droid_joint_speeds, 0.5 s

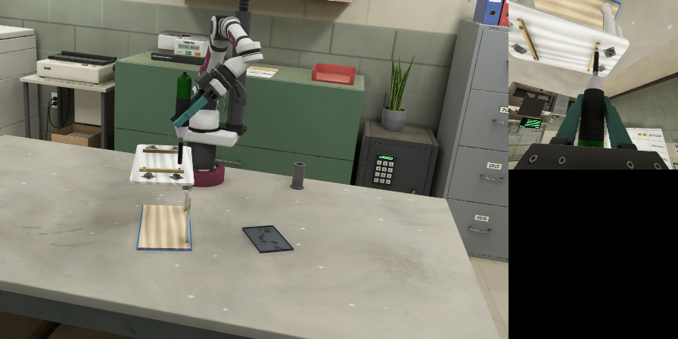R joints -28 31 72 -75 95 69, 493 65 329, 35 -62 -70, 87 50 0, 35. Camera 1778 473 669, -94 -15 -32, -19 98 9

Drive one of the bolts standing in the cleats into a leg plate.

[0.00, 0.00, 0.03, 0.01, -0.03, 0.03, 0.68]
